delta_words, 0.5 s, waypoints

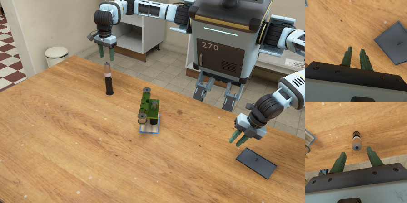R -230 620 1184, -1 100 0, -85 0 53, 59. L 360 741 695, -38 93 3, 89 37 -26, 23. Base. Camera 861, 2 61 79, 100 -3 0

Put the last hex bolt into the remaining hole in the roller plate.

R right 0 tipaway 0 L right 119 down 70 away 3 tipnear 7 cw 28 tipright 19
